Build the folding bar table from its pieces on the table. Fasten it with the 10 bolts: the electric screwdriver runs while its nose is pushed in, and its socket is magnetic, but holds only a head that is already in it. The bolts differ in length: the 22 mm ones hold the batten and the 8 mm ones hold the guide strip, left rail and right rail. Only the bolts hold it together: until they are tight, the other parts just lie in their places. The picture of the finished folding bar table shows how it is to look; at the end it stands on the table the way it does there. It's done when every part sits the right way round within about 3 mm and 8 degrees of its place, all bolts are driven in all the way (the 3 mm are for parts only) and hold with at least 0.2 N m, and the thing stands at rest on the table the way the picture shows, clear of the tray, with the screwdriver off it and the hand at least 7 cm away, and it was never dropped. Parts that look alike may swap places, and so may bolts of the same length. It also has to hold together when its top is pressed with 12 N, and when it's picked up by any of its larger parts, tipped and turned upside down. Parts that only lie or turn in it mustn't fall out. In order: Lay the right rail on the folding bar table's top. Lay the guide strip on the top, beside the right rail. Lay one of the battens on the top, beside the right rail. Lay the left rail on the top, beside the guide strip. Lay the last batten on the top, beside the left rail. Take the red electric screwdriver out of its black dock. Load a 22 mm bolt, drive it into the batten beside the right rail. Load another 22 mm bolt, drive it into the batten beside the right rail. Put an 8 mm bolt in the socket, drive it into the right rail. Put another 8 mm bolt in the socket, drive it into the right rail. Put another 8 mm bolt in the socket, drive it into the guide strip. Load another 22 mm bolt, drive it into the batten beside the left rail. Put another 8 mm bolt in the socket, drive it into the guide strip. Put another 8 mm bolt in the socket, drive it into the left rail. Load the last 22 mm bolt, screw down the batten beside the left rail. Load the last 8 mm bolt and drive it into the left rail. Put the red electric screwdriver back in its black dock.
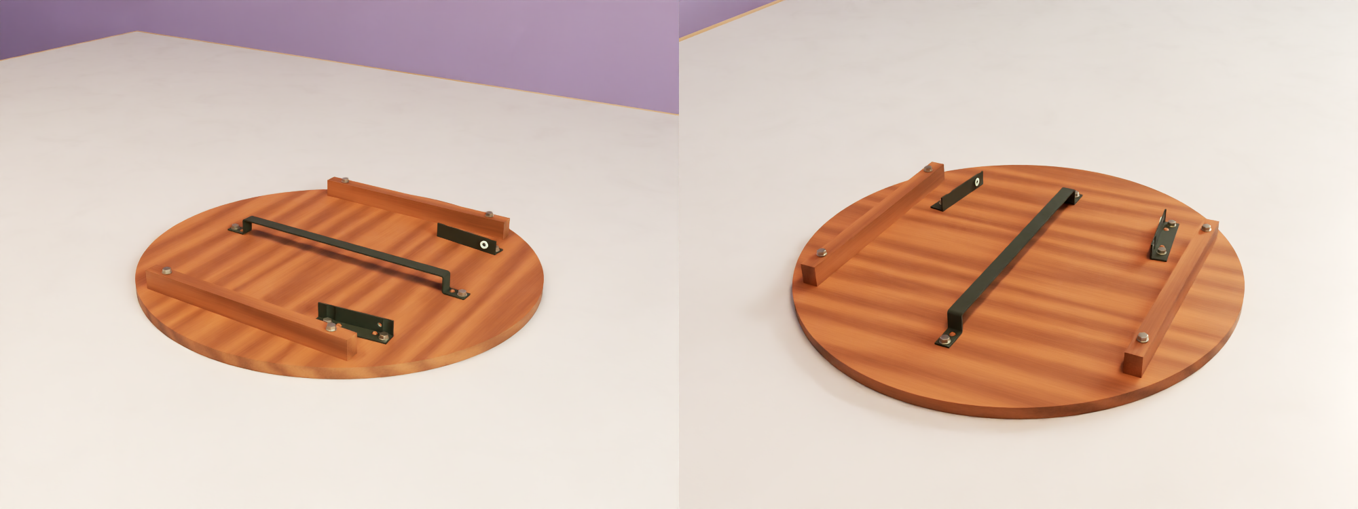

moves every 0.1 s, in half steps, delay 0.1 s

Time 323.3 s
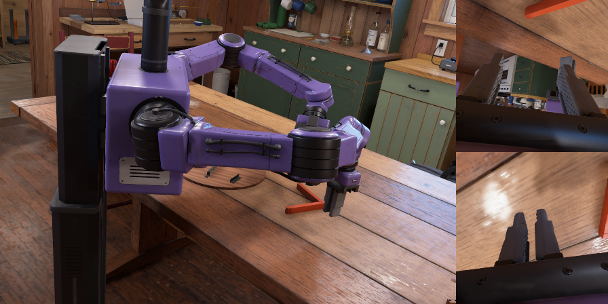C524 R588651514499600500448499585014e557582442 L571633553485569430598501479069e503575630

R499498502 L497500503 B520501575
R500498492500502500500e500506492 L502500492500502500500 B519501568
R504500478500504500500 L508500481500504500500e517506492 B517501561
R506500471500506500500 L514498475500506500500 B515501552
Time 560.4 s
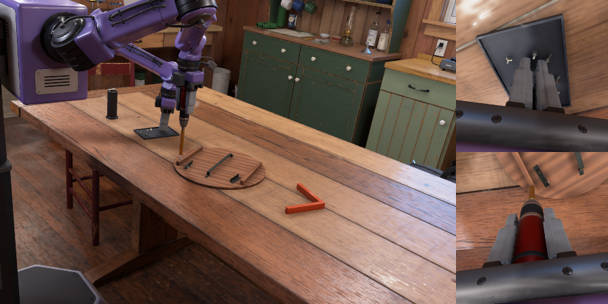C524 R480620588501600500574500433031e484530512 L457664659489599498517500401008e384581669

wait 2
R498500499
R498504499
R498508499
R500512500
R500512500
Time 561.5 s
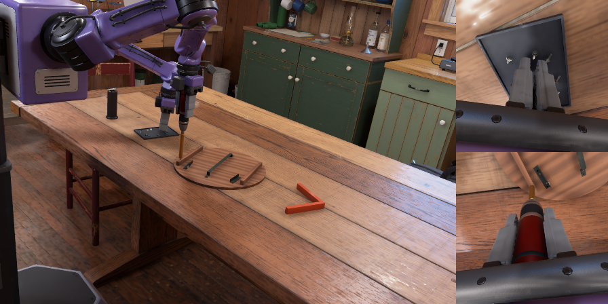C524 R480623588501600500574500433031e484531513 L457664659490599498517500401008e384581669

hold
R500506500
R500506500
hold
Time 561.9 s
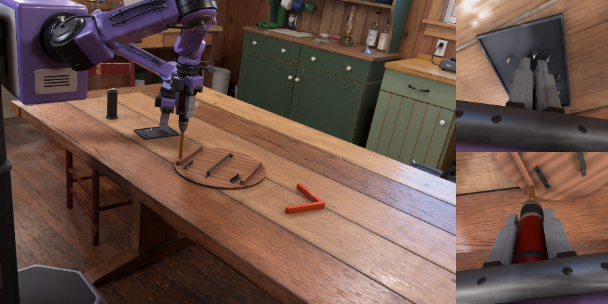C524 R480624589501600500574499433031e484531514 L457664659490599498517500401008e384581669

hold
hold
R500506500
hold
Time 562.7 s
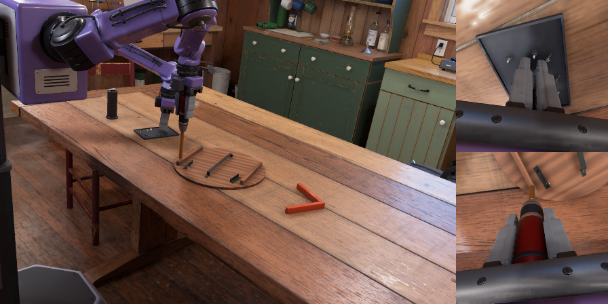C524 R480624588501600500574499433031e484531514 L457664659490599498517500401008e384581669

hold
hold
hold
R500506500
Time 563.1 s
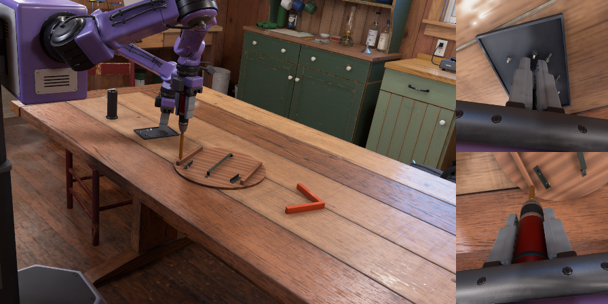C524 R480624589501600500574499433031e484531514 L457664659490599498517500401008e384581669

hold
hold
hold
hold
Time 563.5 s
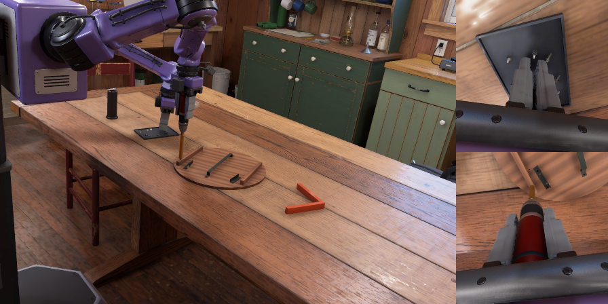C524 R480624588501600500574499433031e484531514 L457664659490599498517500401008e384581669

hold
R500506500
hold
hold
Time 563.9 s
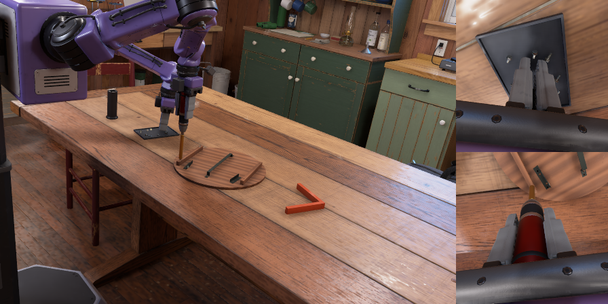C524 R480624588501600500574499433031e485531514 L457664659490599498517500401008e384581669

R500506500
hold
R500506500
hold
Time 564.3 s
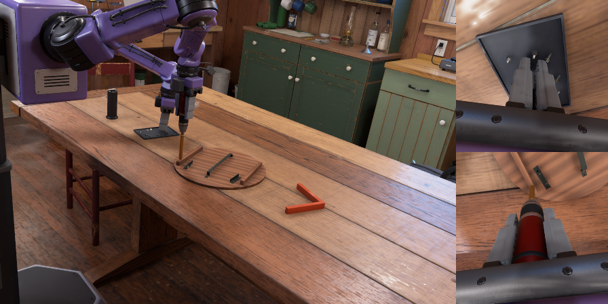C524 R480625588501600500574499433031e485531514 L457664659490599498517500401008e384581669

R500506500
hold
R502506501
hold
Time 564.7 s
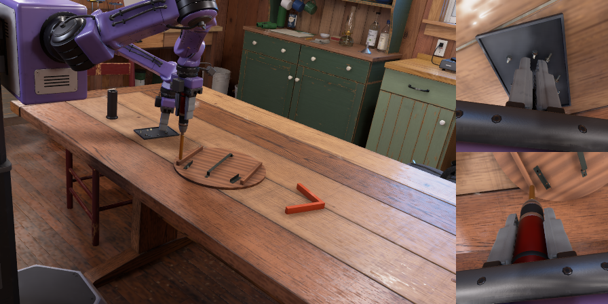C524 R480625588501600500574499433031e485531514 L457664659490599498517500401008e384581669

R502506501
R500506500
hold
R500506500
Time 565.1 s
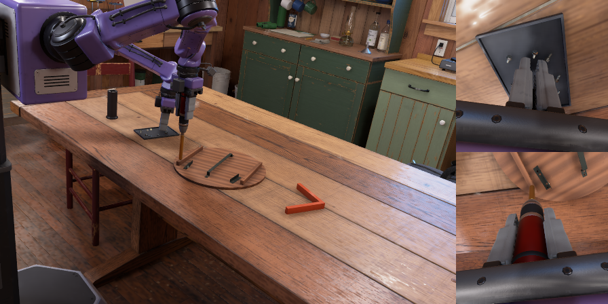C524 R480625588501600500574499433031e485532514 L457664659490599498517500401008e384581669

hold
R500506500
hold
R500508500
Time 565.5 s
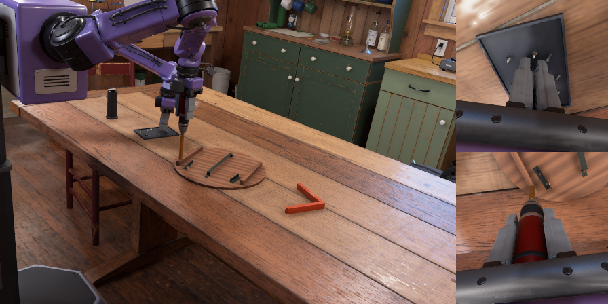C524 R480625588501600500574499433031e485532514 L457664659490599498517500401008e384581669

hold
hold
hold
hold
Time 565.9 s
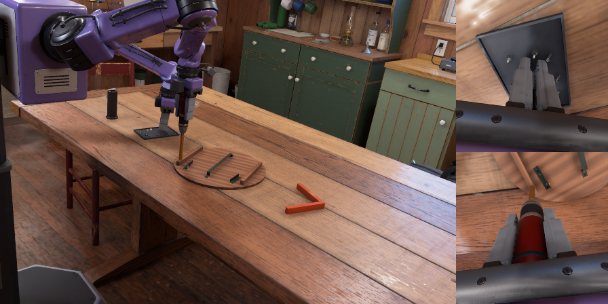C524 R480625588501600500574499433031e485532514 L457664659490599498517500401008e384581669

hold
hold
R500508500
hold
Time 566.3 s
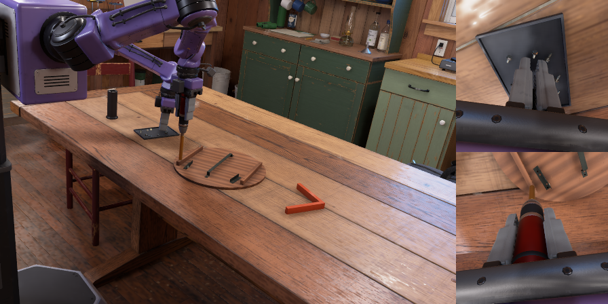C524 R480625588501600500574499433031e485532514 L457664659490599498517500401008e384581669

hold
hold
hold
hold
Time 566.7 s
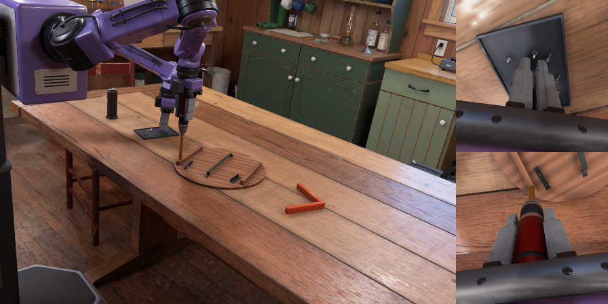C524 R480626588501600500574499433031e485532514 L457664659490599498517500401008e384581669

hold
hold
hold
hold
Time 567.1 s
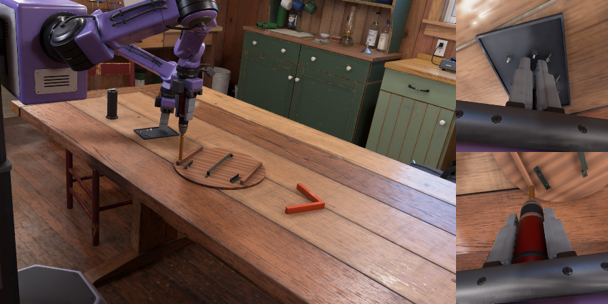C524 R480626588501600500574499433031e485532514 L457664659490599498517500401008e384581669

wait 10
R499502502
R499498502
R495496511492502498500
R491498524483502493500
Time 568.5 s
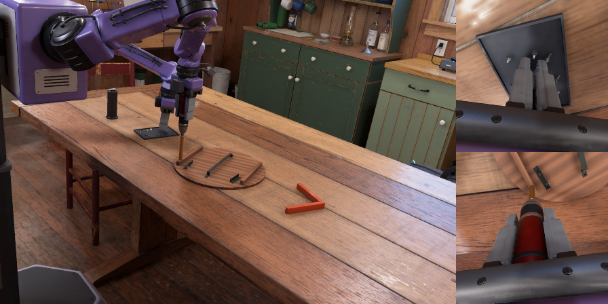C524 R480625589501600499574498433031e484531515 L457664659489599498517500401008e384581669

R484502539470500487500 L500500500
R478504548463500483500
R477508550461500482500
R476512547463500483500e459506634
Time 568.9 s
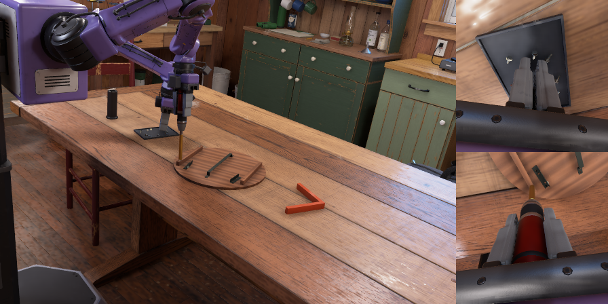C524 R477626596509597478573479435031e479527537 L457664660489599498517500401008e384581669

R480510540471498485500 Le496506499
R483504528482498491500
R491496518491500495500
R494488513
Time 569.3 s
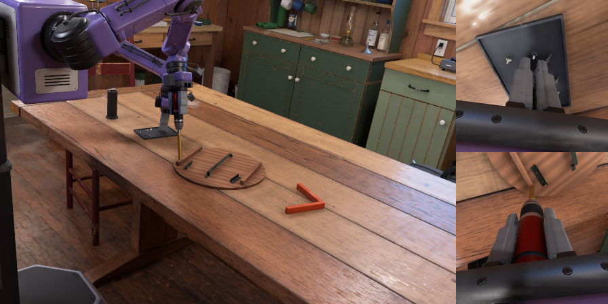C524 R475627602515592464571465439031e474529552 L457664659489599498517500401008e384582669

R498480506502500501500
R502472501506500502500
R505470489513500504500
R509472478519500508500
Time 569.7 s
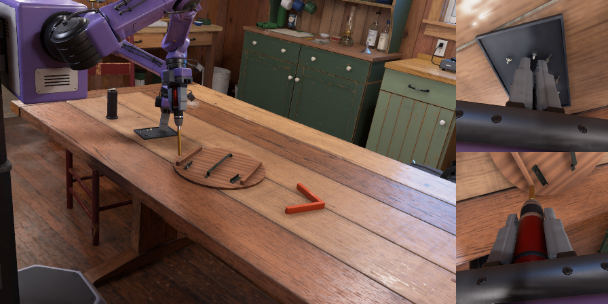C524 R475623602514593467572467438031e474527549 L457664659489599498517500401008e383582669

R514470465526500512500
R518468453531500515500
R519464447535500514500
R519464447535500514500
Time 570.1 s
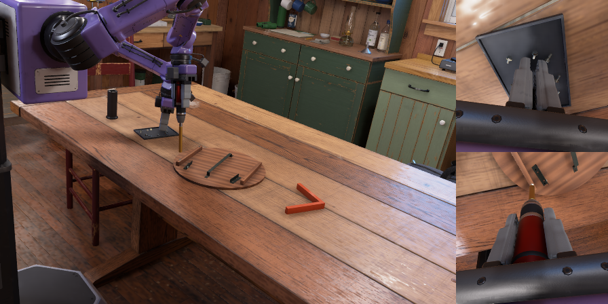C524 R478618595507598484573484434031e480525530 L457664659489599498517500401008e383582669

R515470456530500513500
R511478468522500511500
R508486481513500506500
R505492491
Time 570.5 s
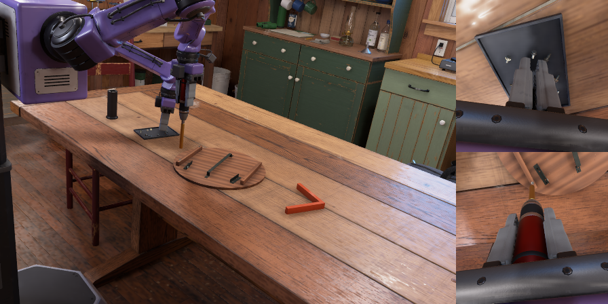C524 R480614589501600499574499433031e482527511 L457664659489599498517500401008e383582669

hold
hold
hold
hold
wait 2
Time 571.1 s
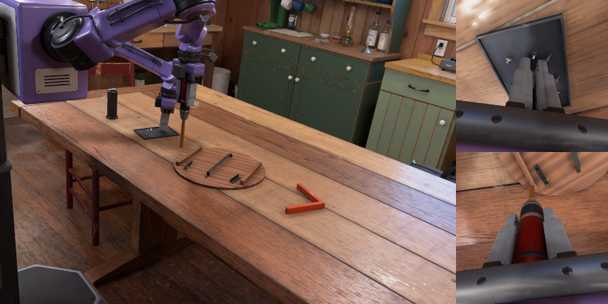C524 R480614588501600500574500433031e482527510 L457664659489599498517500401008e383582669

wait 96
L500500500500496500500
L501498498502482499500
L503496497503466497504
L506496493505448497500
L506496493505434497504e502492501
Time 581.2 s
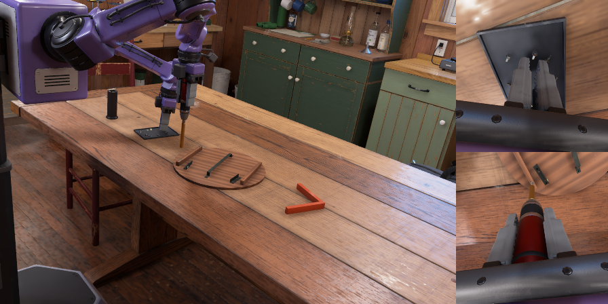C524 R480614588501600500574500433031e482527510 L457664659491600498533501406012e384581669

L507496492507424498500
L508496494507420496500
L509496492507420496500e501492502
L509498492506420495500
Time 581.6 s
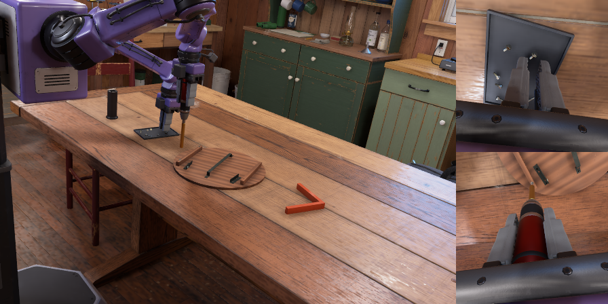C524 R480614588501600500574500433031e482527510 L459663658494600499572504430014e384579669

L507498492504420495500
L509498492504418495504
L507500492504418495500e502492499
Re504502499 L507500492503422497500
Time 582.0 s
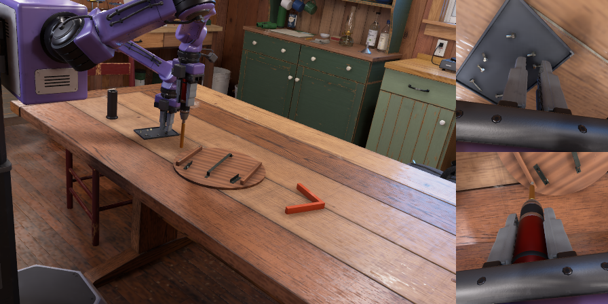C524 R480614588501600500574500433031e482527510 L460663656497600499596502472018e384577670

L505502491501430496497
L504502493501440496500
L504500495501454496500
L502500499501466498500
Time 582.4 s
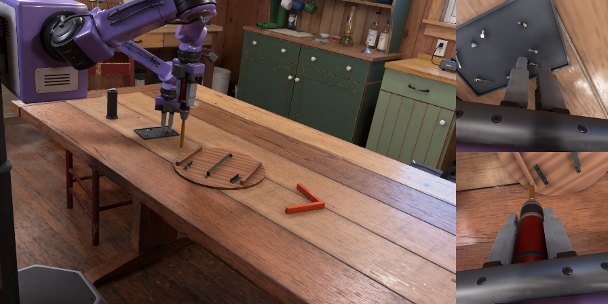C524 R480614588501600500574500433031e483528510 L461663655500600499600500509015e385576669

hold
L500500500
hold
hold
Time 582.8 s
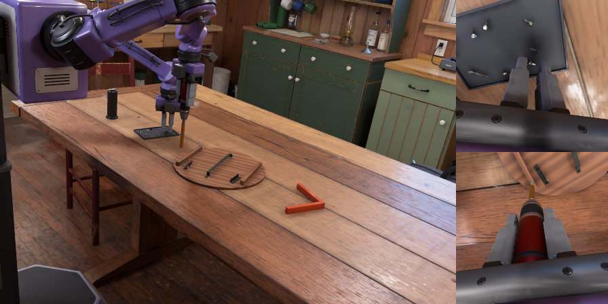C524 R480614588501600500574500433031e483528510 L462663655500600499599500517015e385576669

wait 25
L499500504
L496500515
L494504529502500501500
L492508533
L494512529
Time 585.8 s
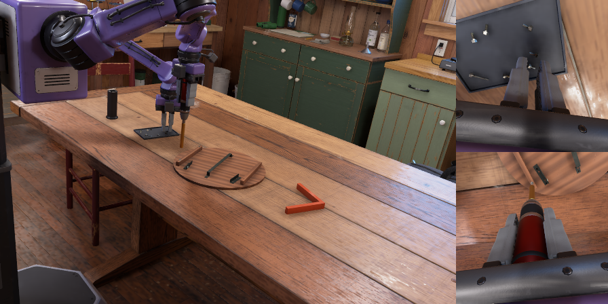C524 R480614588501600500574500433031e483528510 L461664658500600500599500517015e384576670

L497516518
L499514510
L499510502
Le496510501
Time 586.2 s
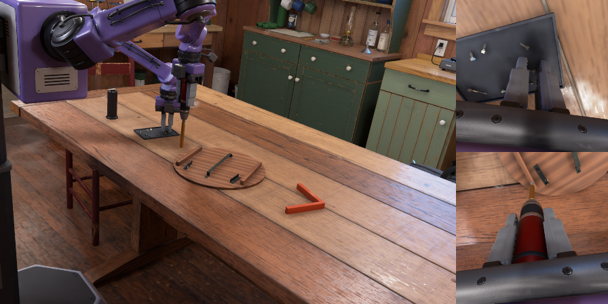C524 R480614588501600500574500433031e483528510 L460666661500600500599500517015e384577670

hold
hold
hold
hold
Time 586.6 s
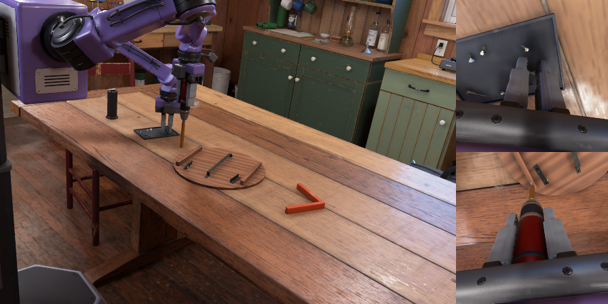C524 R480614588501600500574500433031e483528510 L460667661500600500599500517015e384578670

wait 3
L500500500500498500497
L500500500500498500496
hold
L500498500500500500497
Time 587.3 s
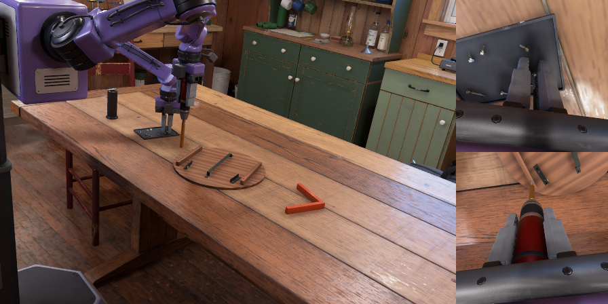C524 R480614588501600500574500433031e483528510 L460667661500600500598500518011e384578670

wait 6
L498500499
hold
hold
hold
L500500500
L500498500
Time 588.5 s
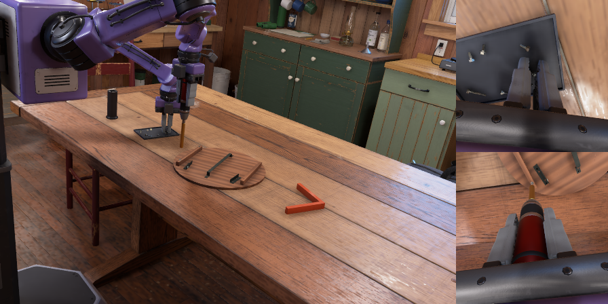C524 R480614588501600500574500433031e483528510 L460667661500600500598500518011e384578670

L499490502
L497484503
L494488505
L494500505
L494510505
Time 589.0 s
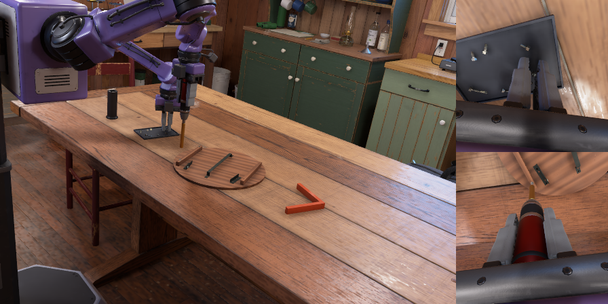C524 R480614588501600500574500433031e483528510 L460665662500600500598500518011e383577671

L497512503
hold
L500504500500500500505
hold
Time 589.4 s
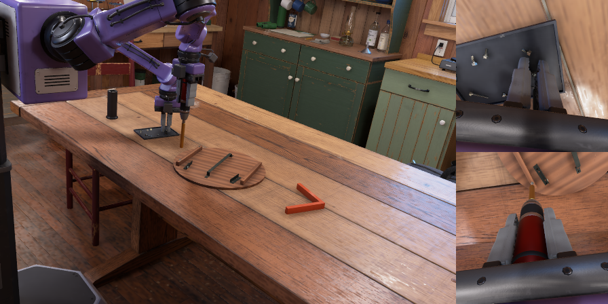C524 R480614588501600500574500433031e483528510 L460666662500600500598500518012e383578671

hold
L499500498
hold
hold
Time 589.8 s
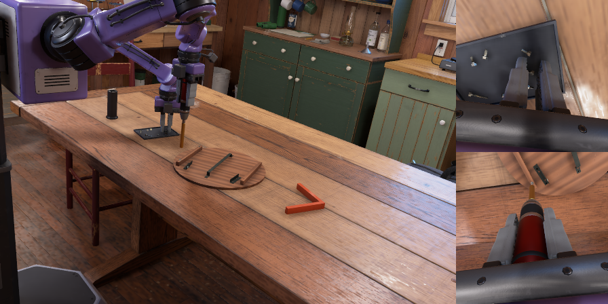C524 R480614588501600500574500433031e483528510 L460667662500600500598500518016e383578670

hold
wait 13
L500496500500502500503
L498486499500508500500
L499478498500518500497
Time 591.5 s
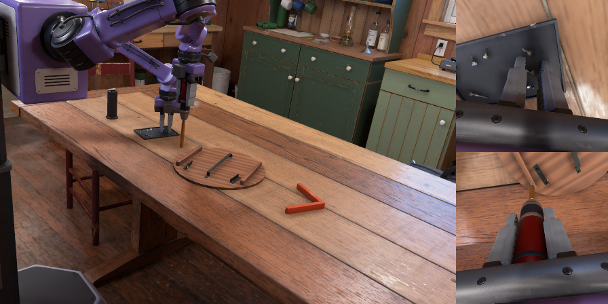C524 R480614588501600500574500433031e483528510 L460666662500600500599500516019e383577671

L497482497499538502500
L496488499499558504497e496504501
L494494498497574503500
L492498498496582505497
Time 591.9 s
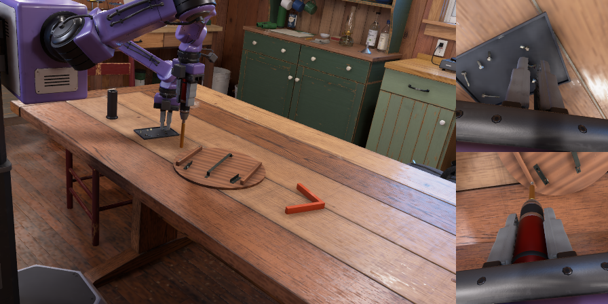C524 R480614588501600500574500433031e483528510 L459663662498600500599502487013e382577671

L492500498496584505500
L492500498496586505500e499512496
L495500496494586505500
L492500498494586505500
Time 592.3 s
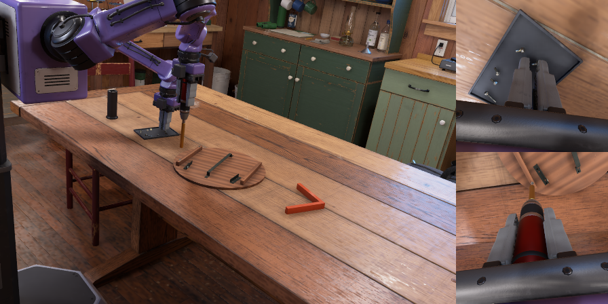C524 R480614588501600500574500433031e483528510 L458663661495600499580504440009e382579671

L493500496493586504500e499512498
L493500496493582504500
L493500496493576502500
L495498496495566503500
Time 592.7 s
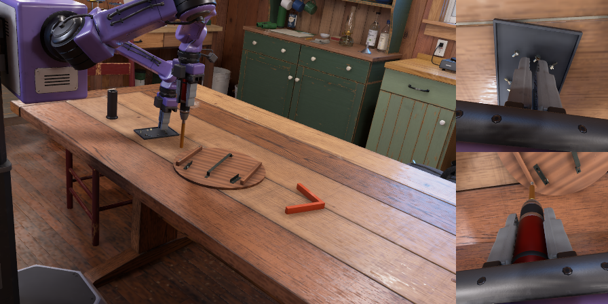C524 R480614588501600500574500433031e483528510 L456664660492600498543502410009e382580670

L496500499495552503500e499510498
L496500499498536501500
L498500499498520501500
hold
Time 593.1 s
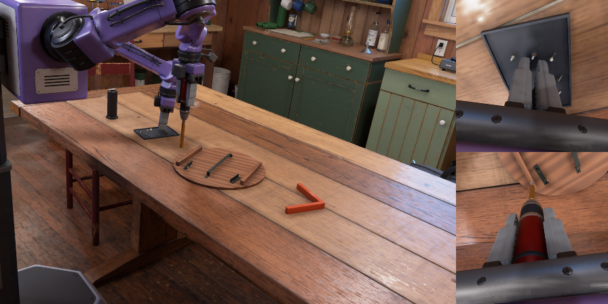C524 R480614588501600500574500433031e483528510 L456664660490599498518500402009e382582670

hold
hold
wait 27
L498502499
L498508501500504500500
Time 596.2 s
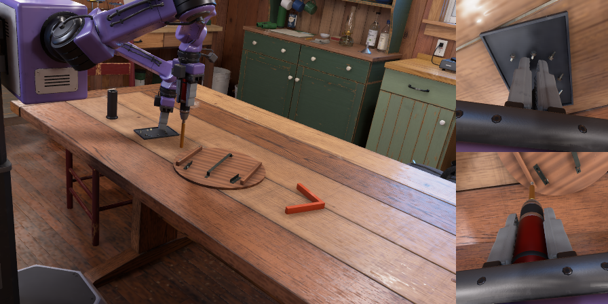C524 R480614588501600500574500433031e483528510 L456664660490599498518500402009e382582670

L498514501500506500500
L498518501
L498514499
L498508499
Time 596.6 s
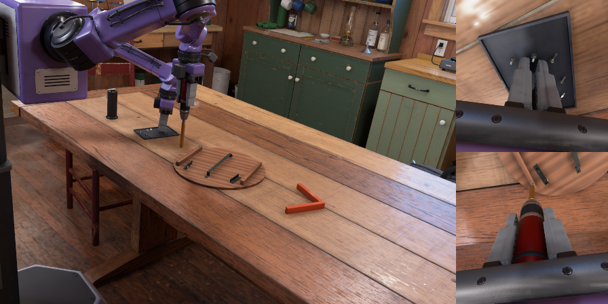C524 R480614588501600500574500433031e483528510 L456666660490599498515500401009e383583669

L500504500
hold
hold
hold
hold
